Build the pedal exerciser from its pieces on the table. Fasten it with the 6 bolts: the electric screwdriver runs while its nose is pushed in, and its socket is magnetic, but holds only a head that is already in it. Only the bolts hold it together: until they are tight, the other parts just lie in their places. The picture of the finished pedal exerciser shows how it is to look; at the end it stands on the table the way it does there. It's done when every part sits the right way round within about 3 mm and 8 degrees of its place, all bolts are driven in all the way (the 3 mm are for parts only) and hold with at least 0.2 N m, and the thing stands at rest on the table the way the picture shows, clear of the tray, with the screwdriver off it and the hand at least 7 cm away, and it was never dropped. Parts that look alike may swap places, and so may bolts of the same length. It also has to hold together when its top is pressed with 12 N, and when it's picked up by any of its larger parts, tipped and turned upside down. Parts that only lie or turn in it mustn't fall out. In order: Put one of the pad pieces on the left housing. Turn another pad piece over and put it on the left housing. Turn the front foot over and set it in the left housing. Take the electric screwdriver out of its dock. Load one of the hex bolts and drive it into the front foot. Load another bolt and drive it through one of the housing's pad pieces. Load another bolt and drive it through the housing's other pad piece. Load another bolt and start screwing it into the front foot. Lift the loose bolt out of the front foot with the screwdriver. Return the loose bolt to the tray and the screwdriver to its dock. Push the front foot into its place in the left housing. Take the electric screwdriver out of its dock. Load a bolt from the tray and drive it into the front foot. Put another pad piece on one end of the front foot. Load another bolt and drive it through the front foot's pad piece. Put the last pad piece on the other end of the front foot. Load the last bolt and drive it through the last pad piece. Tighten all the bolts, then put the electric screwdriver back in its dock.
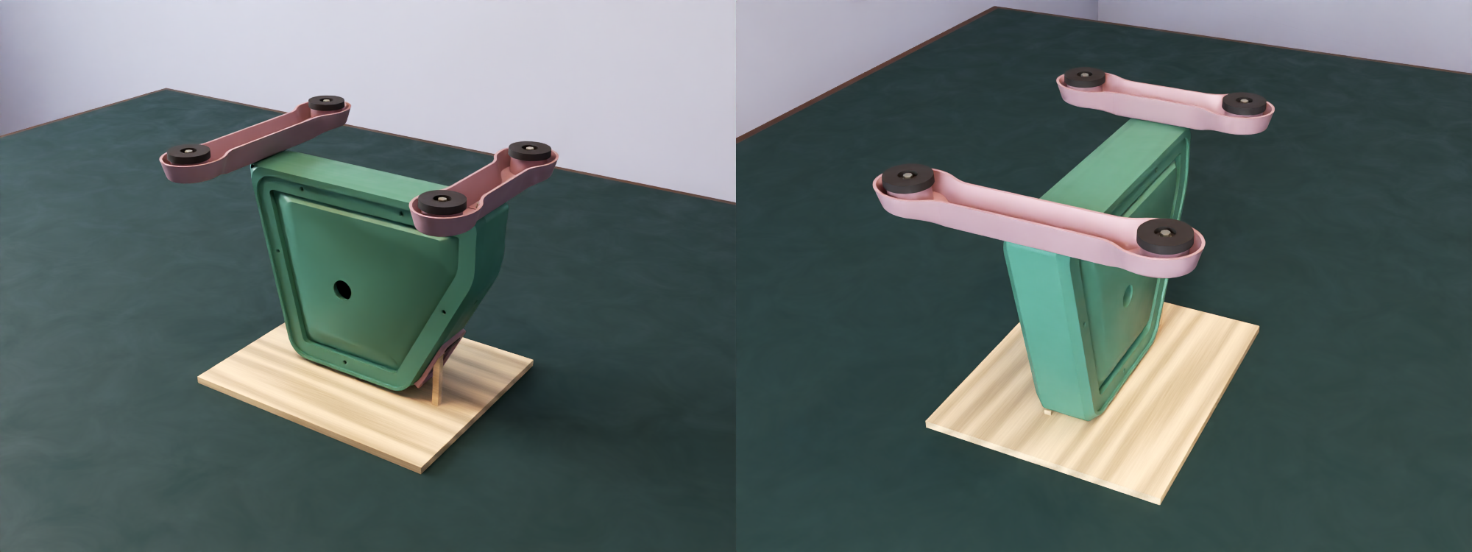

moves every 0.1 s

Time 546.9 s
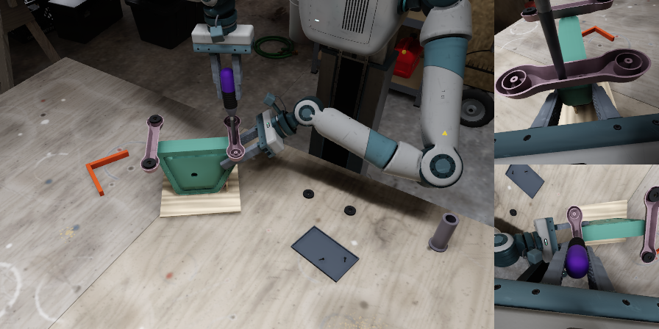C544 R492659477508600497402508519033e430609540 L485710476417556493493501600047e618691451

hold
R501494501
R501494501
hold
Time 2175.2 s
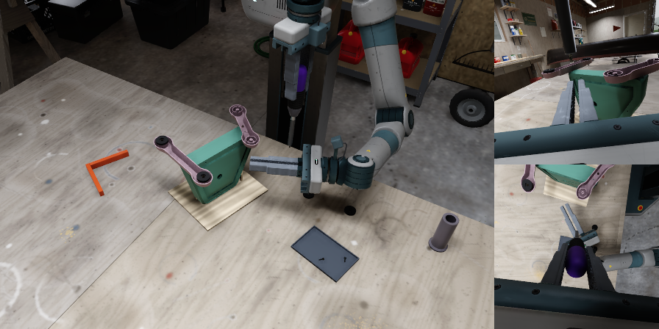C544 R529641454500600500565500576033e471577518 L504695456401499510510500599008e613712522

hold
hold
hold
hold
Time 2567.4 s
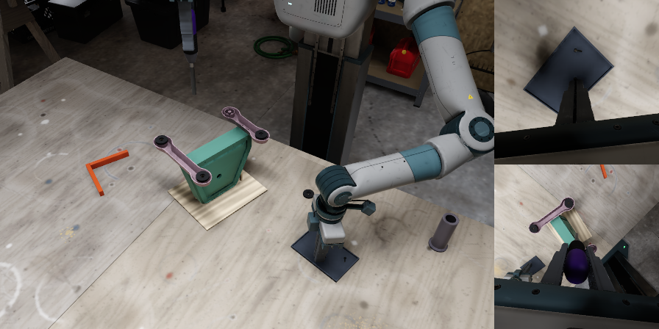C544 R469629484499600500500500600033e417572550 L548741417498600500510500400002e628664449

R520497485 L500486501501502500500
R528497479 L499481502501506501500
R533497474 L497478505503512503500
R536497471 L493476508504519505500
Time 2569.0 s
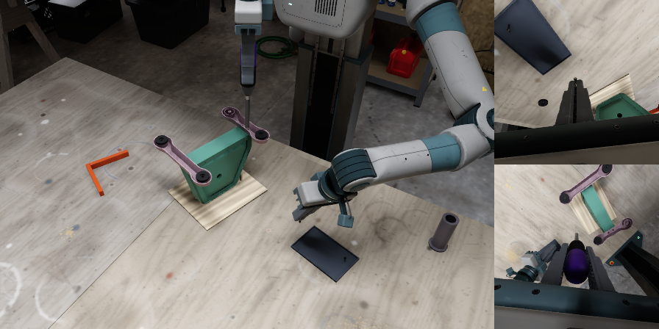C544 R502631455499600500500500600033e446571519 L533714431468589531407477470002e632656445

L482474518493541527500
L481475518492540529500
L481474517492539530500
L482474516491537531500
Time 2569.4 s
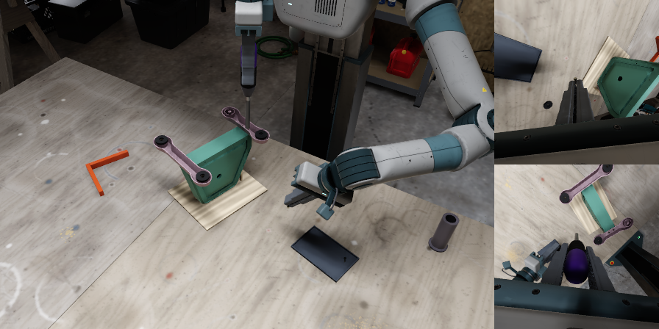C544 R502631455499600500500500600033e446571519 L527706436458581541415449513002e632658446

L483474515489536532500
L483475516488535533500
L483475517487534534500
L483474518486532535500
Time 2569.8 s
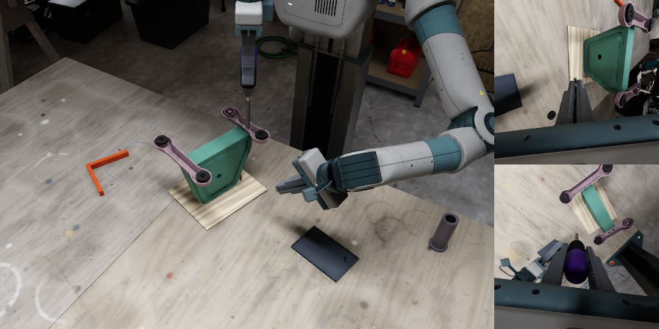C544 R502631455499600500500500600033e446571519 L522699440449570550449429548002e631661447

L483473518485531536500
L483474518484529537500
L483473517483528537500
L484473518483526538500
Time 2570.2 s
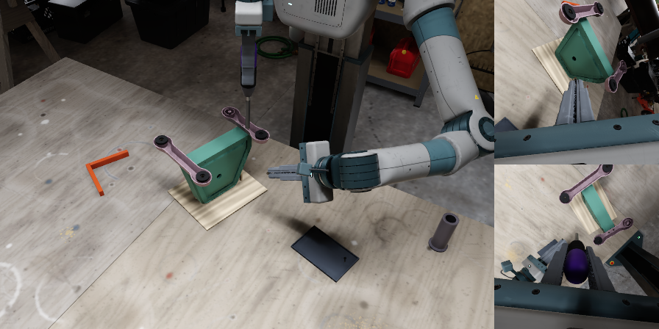C544 R502631455499600500500500600033e446571519 L516691445441557557497428569002e629665450

L484472518482525539500
L485473517481523540500
L484473517481521540500
L484473515480519540500
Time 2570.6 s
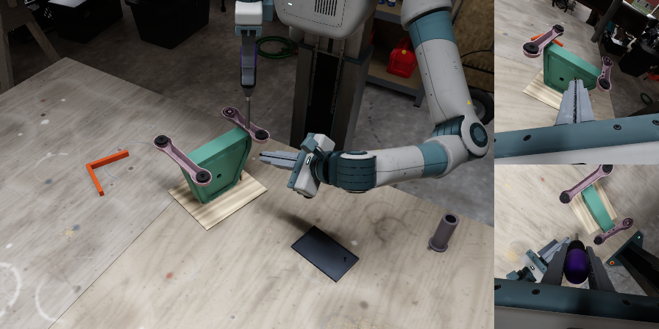C544 R502631455499600500500500600033e446571519 L512683450435543563543452577002e626671453

L484475515481517538500
L486477512483513534500
L489482510487510527500
L492486507490507520500
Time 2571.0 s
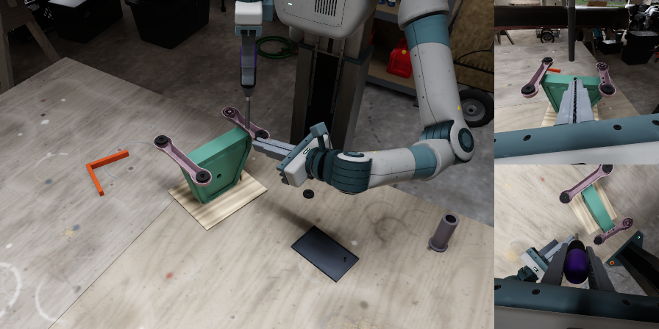C544 R502631455499600500500500600033e446571519 L507676454432530567566488574002e621677456

L495490506494504513500
hold
hold
L500498502499500501500
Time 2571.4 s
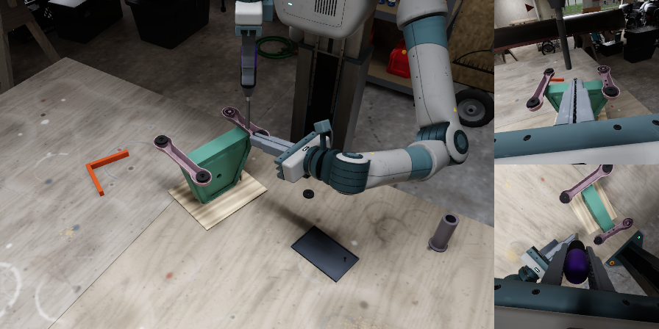C544 R502631455499600500500500600033e446571519 L506673455431526568570499572002e620679457

hold
hold
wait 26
R502500502
R505501501
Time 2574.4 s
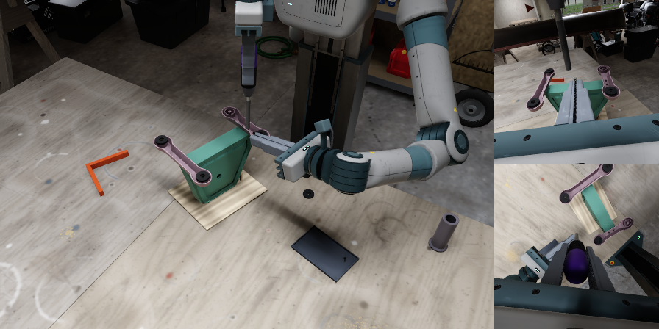C544 R503631455499600500500500600033e446571519 L506673455431526567570500572002e620679457

R509503501
R511504501
R510505501
R507505502
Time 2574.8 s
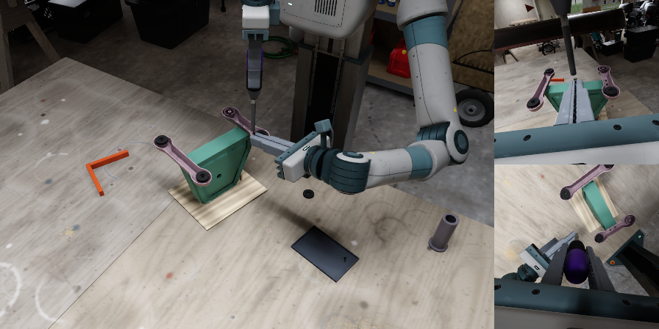C544 R506633455499600500500500600033e448572517 L506673455431526567570500572002e620679457

R503504502
R500504502
L499498502
R499501502
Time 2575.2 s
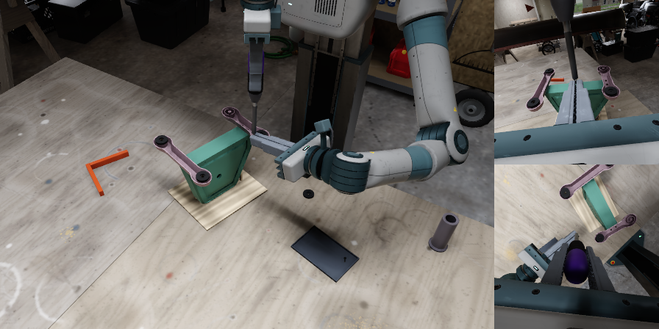C544 R506635455499600500500500600033e448573517 L506673455431526567570500572002e620679457

hold
hold
hold
R500499502
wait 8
R501498503
hold
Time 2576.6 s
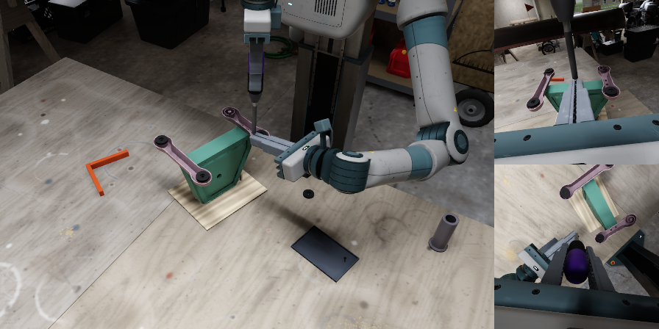C544 R506635455499600499500501600033e448573517 L506673455431527567570500572002e620678457

hold
R499498503
hold
R498498502
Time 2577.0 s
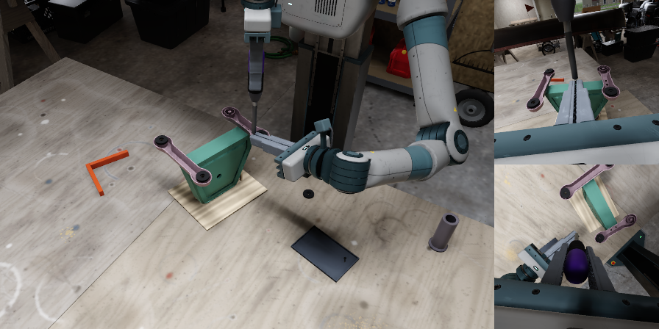C544 R506635455499600499500501600033e447573517 L506673455431526567570500572002e620678457

R499499501
R500499500
hold
R502498501
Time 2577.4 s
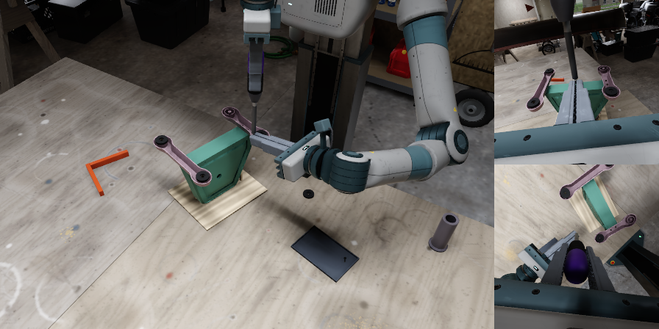C544 R506635455499600500500500600033e448573517 L506673455431526567570500572002e620678457

R502498503
R501498503499495500500
R500499503499487499500
R499498503500480499500e498505499
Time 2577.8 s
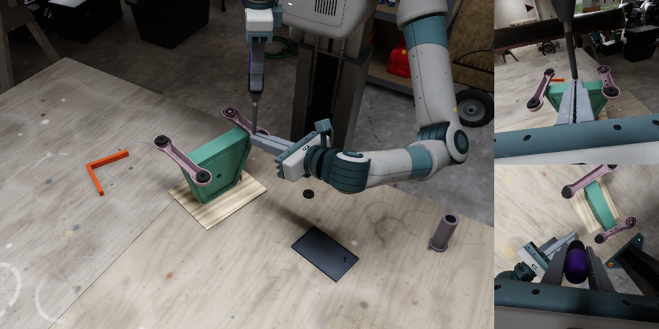C544 R507635455499600499496501600033e448573517 L506673455431526567570500572002e620678457

R500498502500476499500
R500498502500475499500
R501499502500475499500
R501499502500475499500
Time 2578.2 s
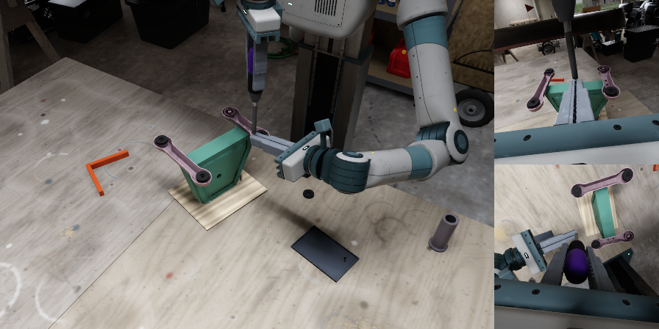C544 R506635455499600499467501594033e447574516 L506673455431526567570500572002e620678457

R501499502500474499500
R500499502500474499500
R500499502500474499500
R500499502500475499500
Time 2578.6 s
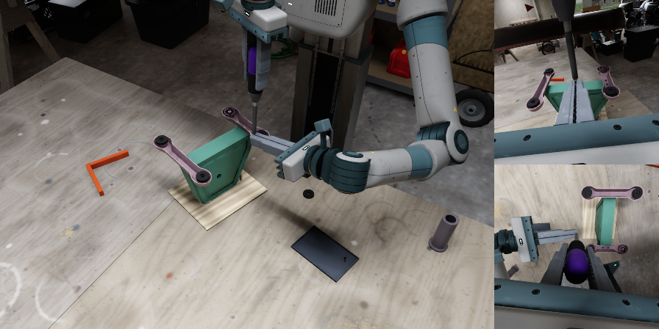C544 R506635455499600499442500581033e447576516 L506673455431527567570500572002e620678457

R500499503500475499500
R500499502500475499500
R501499502500474499500
R501499502501474499500
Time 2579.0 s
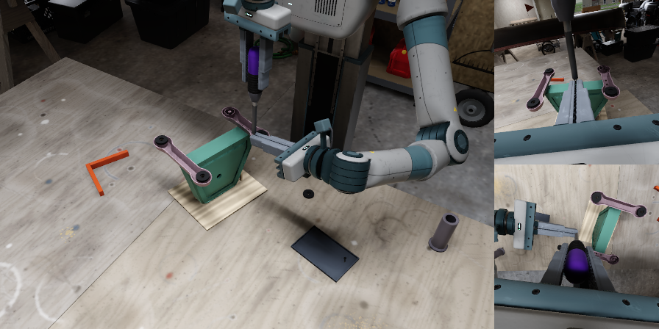C544 R506635455499600499424500565033e446578515 L506673455431527567570500572002e620678457

R501499502501474499500e501505498
R501499502500474499500
R501500502500475499500
R501499502500475499500 L499498501500500501500
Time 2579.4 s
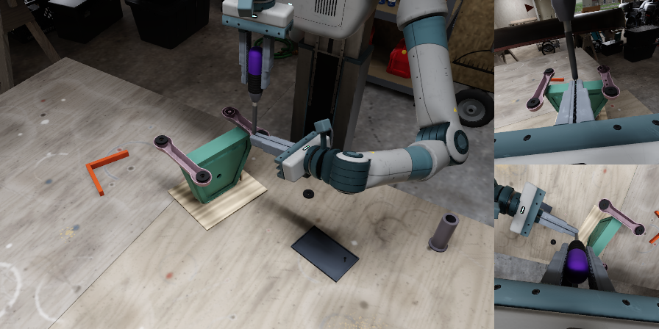C544 R506635455499600499408499539033e447579515 L506673455431526567570500572002e620679457

R501500502500475499500
R501499502500480498500
hold
R501498502501494498500
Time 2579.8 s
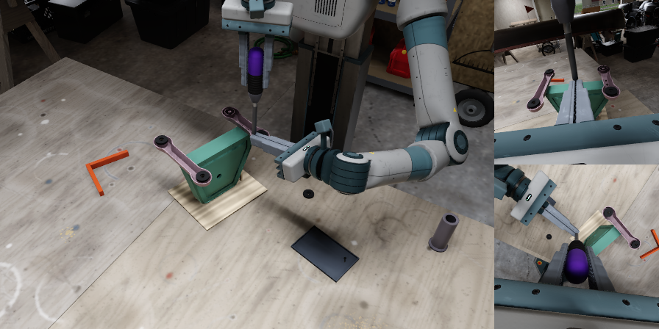C544 R506635455499600499402499519033e447581515 L506673455431526568570500571001e619679457

hold
hold
hold
hold
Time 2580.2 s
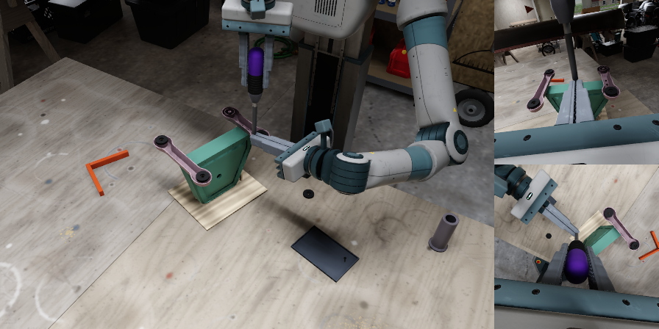C544 R506635455499600499402499517033e447581514 L506673455431526568570500571001e619679457

hold
hold
hold
hold
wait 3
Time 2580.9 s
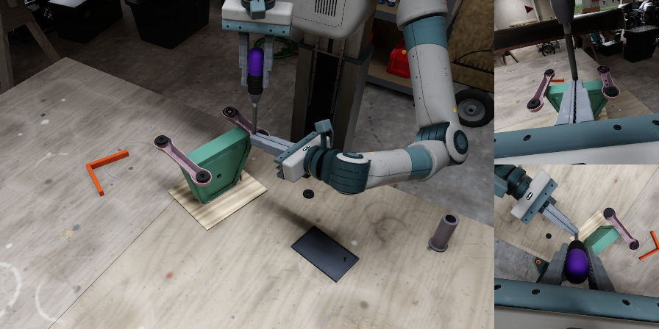C544 R506635455499600499402499517033e447581514 L506673455431526568570500571001e619679457

hold
R501498502500504499500
R501498502500512499500
R501498502500519498500
R501498503500524498500
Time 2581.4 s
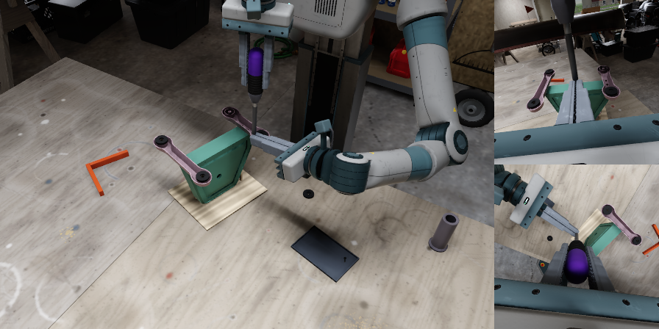C544 R506635455499600499403499526033e447580514 L506673455431526568570500571001e619679457

R500498503500525498500
R500498503500526498500
R500498503500526499500
R500498502500526499500
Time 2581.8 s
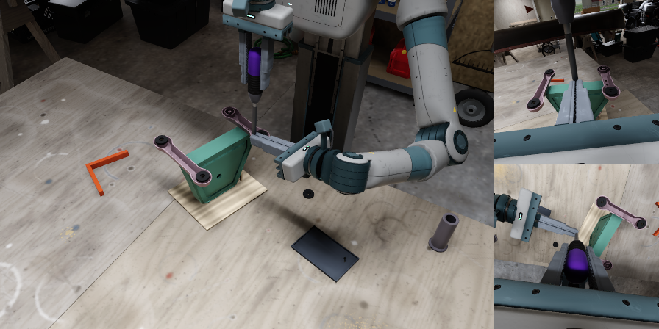C544 R506635455499600499416500554033e447579515 L506673455431526568570500571001e619679457

R501498502501526499500
R501498502501526499500
R501498502500526499500
R500498503500526499500
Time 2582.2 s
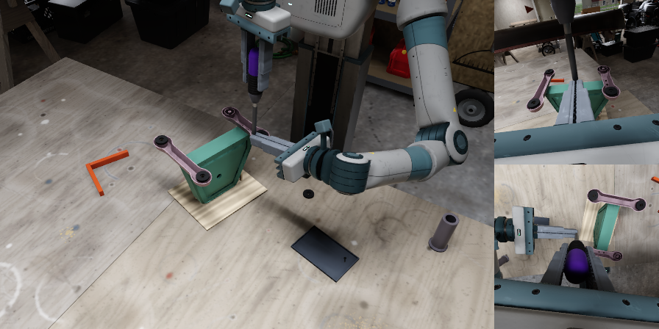C544 R506635455499600499431500573033e447578515 L506673455431526568570500571002e619679457

R500498503500526498500e500495502
R500498503500526498500
R500498503500526499500
R500498502500526499500
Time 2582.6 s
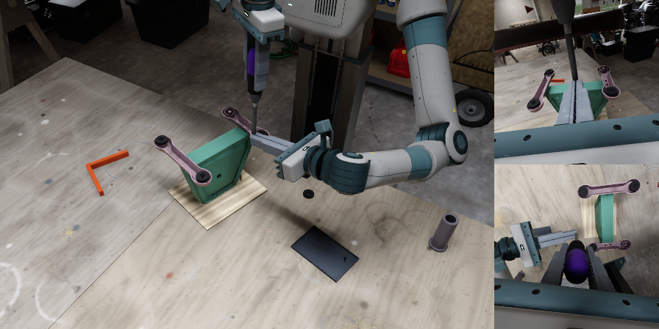C544 R506635455499600499458501591033e447576516 L506673455431526568570500571001e619679457

R501498502501526499500
R501498502501526499500
R501498503500526499500
R500498503500525499500
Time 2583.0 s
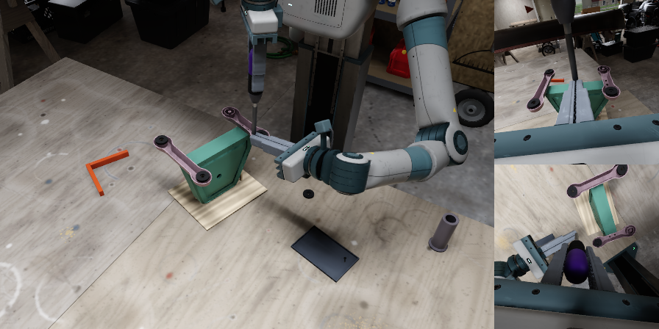C544 R507635455498600499485501599033e448574516 L506673455431526568570500571001e619679457

R500498503500522499500
hold
hold
hold
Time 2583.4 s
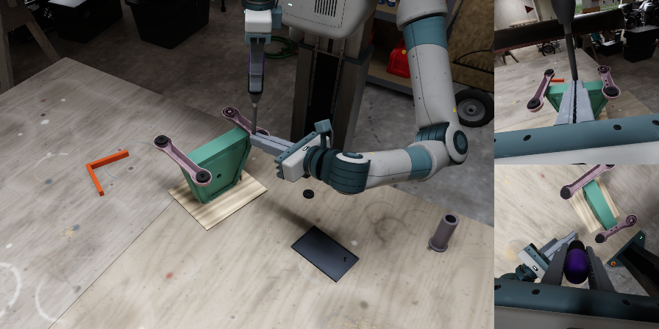C544 R506635455499600499500501600033e448573517 L506673455431526568570500571002e619679457

R500498502501501499500
L500499502
hold
hold
hold
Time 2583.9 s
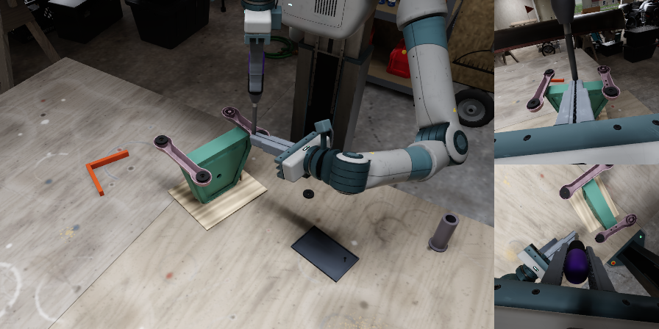C544 R506635455499600499501501600033e448573517 L506673455431526568570500571002e619679457

hold
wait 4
L499500501500500499514
L499499501500500499510
hold
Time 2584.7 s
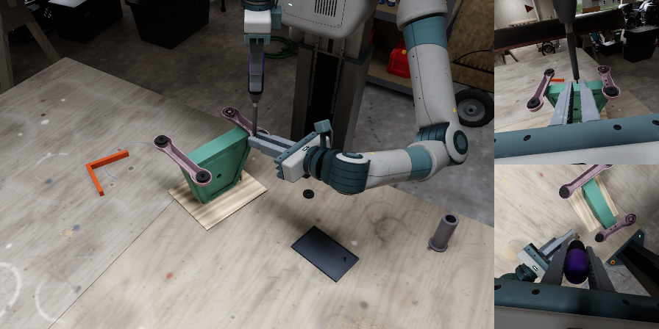C544 R506635455499600500501500600033e448573517 L506673455431526568570500571013e619679457

L500499502
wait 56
R500497503 L501499501
R500495503 L503500499
R500494503 L506500497499500500500
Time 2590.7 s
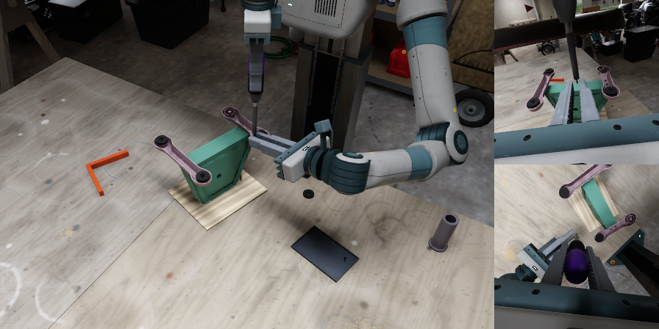C544 R506635455499600500501500600033e448573517 L506673454431526568570500571012e620679457

R500493505 L512501494497500497500
R500495509 L519502491493500494500
R500499515 L526505488488500488500
R500505521 L532508487482500482500
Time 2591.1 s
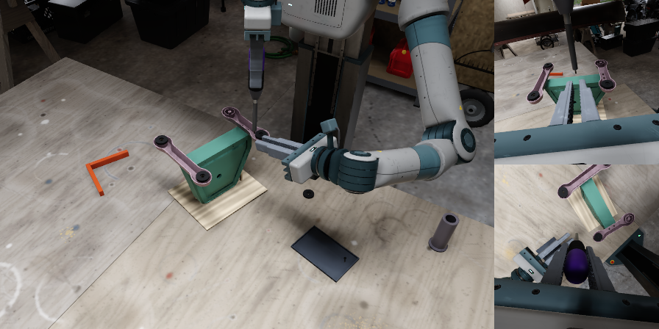C544 R507634456499600500501500600033e447572518 L510674452432531566570500571012e623675455

R500511526 L537510486477500477500
R500516530 L541511486472500472500
R501520534 L544511486469500468500
R501523536e482507510 L546510486467500466500
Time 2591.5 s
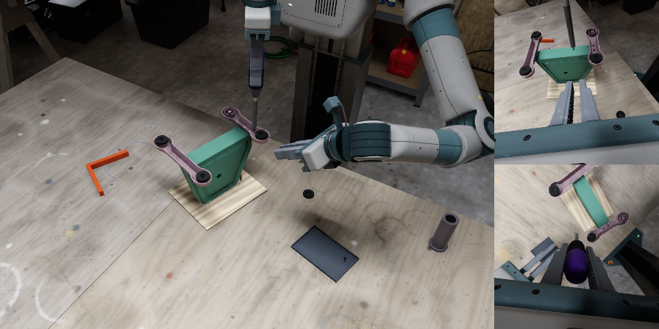C544 R507639465499600499501501600033e442574521 L523678447446566552570500571012e631663448

R501524537 L548509485466500465500
R501523534 L548508484466500466500e499450478
R502520530 L546506484468500468500e498446478
R502517524 L541504486472500472500e498445480
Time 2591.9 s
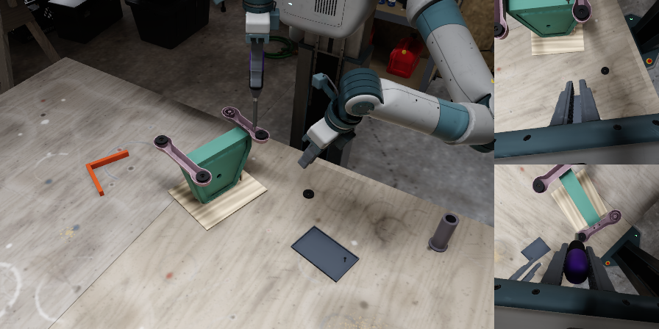C544 R507646474499600499501501600033e437576524 L536681443473592527570500571012e632647441

R501513518 L534502488478500477500e496452484
R500510511 L525501492484500483500e495464489
R500506507 L516500495490500489500
L509500498494500494500
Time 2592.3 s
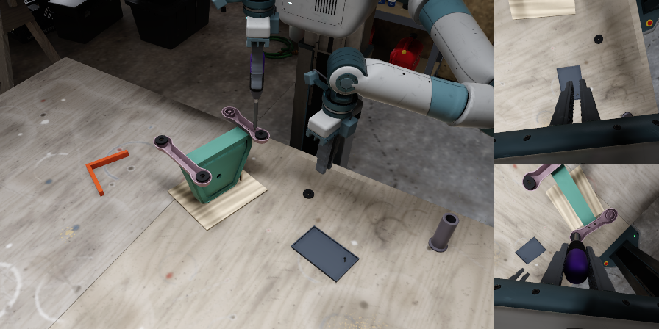C544 R507651480499600500501500600033e435577524 L547683439498600502570500572012e631634437

hold
hold
hold
hold
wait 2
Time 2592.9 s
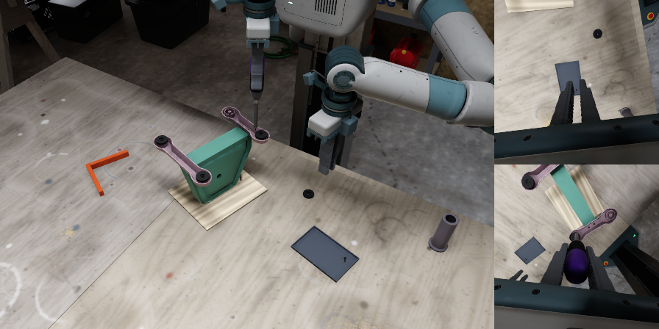C544 R507651480500600500501500600033e435577524 L548683438500600500570500571012e631633437

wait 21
R501499501
R503500500
R506502499
R509504499
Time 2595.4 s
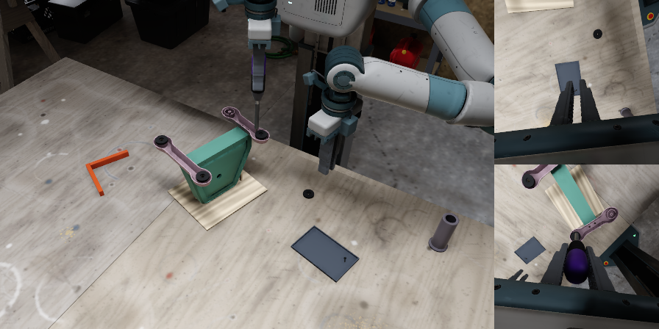C544 R509652479500600500501500600033e436577523 L548683439500600500570500571012e631633437

R510505499
R509505500
R506503501
hold
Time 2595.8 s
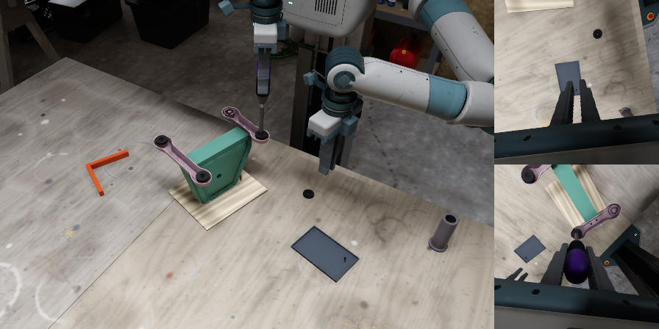C544 R511654479499600500501500600033e438578521 L548683438500600500570500571012e631633437

hold
R500499502
hold
hold
hold
hold
hold
hold
hold
R499498502
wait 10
R500499502
R500500503
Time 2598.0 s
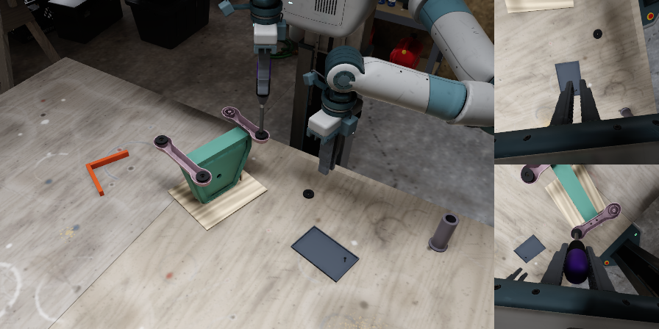C544 R511654479499600500501500600033e438579521 L548683439500600500570500571012e631633437

R500502503
R500502503
R500503503
R500503503
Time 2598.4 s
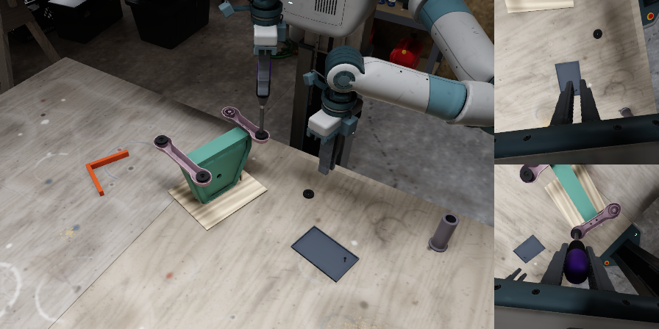C544 R511655479499600500501500600033e438579521 L548683439500600500570500571012e631633437

R500504503
R500504502
R499504502
R500498502
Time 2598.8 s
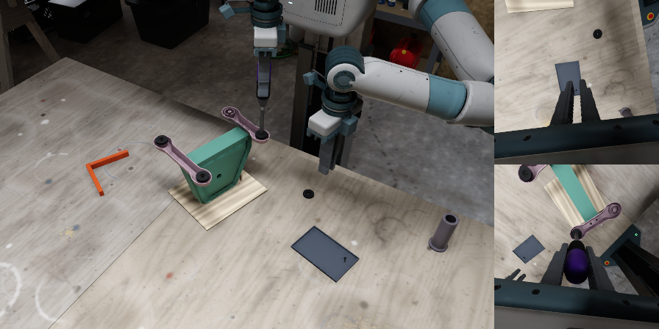C544 R511656480500600500501500600033e438580521 L548683439500600500570500571012e631633437

hold
hold
hold
hold
